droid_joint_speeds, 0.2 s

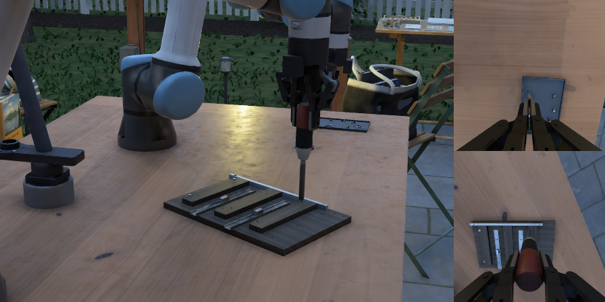R joints 35 24 83 106 90 -25, 511 62 960, 0 0 -100, 87 -50 0, 31. L joints -46 14 117 129 91 -45, 491 680 837, -4 0 -100, -2 100 0, 2. Camera 687 -1263 1324, -23 92 -31, 97 24 0

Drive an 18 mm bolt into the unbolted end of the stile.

[0.00, 0.00, -0.01, -0.01, 0.00, 0.00, 0.88, 0.44, -0.05, -0.04, -0.34, 0.11, 0.48, 1.00]
